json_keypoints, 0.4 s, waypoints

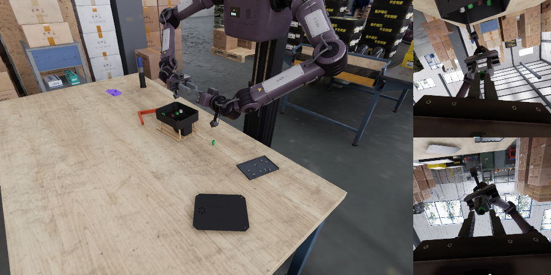R 398 -13 1002, -1 100 0, -100 -1 1, 28. L 398 27 999, 0 -100 0, 94 0 34, 7. Base. Camera 958 787 1394, -52 -65 -55, -78 63 1
{"right": {"points": [398.6, -132.8, 1002.7, 421.9, -12.7, 1002.1, 373.9, -12.9, 1002.5]}, "left": {"points": [397.6, 147.0, 999.4, 410.6, 27.0, 1004.0, 384.9, 27.0, 994.7]}, "base": [0.0, 0.0, 0.000]}

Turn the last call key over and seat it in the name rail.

{"right": {"points": [399.0, -122.6, 1003.6, 422.5, -2.4, 1003.0, 374.4, -2.7, 1003.3]}, "left": {"points": [397.5, 147.0, 999.4, 407.2, 27.0, 1002.9, 388.2, 26.9, 996.0]}}
